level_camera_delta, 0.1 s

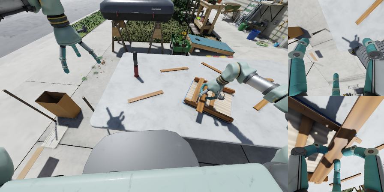R 405 518 425, -21 97 12, -81 -24 53, 36, tips 0 -30 133, 19 15 131, -19 15 131. L -310 261 434, 0 100 0, 100 0 6, 142, tips 0 82 147, 71 -41 147, -71 -41 147. Base. Head -3 51. Camera 1359, 0 77 63, 100 0 0

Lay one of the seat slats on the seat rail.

R505503509500500500485t500508497i498494498m502495497 L500500500 B500500500
